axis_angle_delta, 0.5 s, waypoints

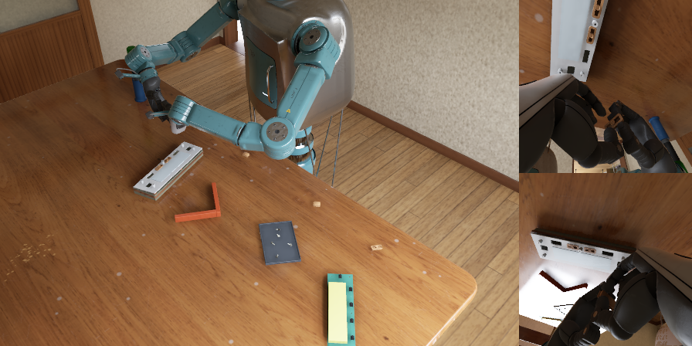R 494 -2 163, 0 100 -1, -17 -1 -98, 1, tips 18 35 107, 19 58 108, 6 45 64. L 481 -6 165, -1 -100 -4, 20 -4 98, 12, tips 18 -28 106, 17 -66 108, 6 -44 74. Base. Camera 850 1333 1044, -35 -68 -64, -88 47 -1

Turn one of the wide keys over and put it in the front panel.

right gripper: 0.0; thumb: 0.0 0.4 -0.1; index: 0.0 -0.4 -0.2; middle: 0.0 0.0 0.1
left position: -0.1 -1.1 0.0; rotation: 0.02 0.96 -0.28 1.5; thumb: 0.0 0.0 0.0; index: 0.0 0.0 0.0; middle: 0.0 0.0 0.0
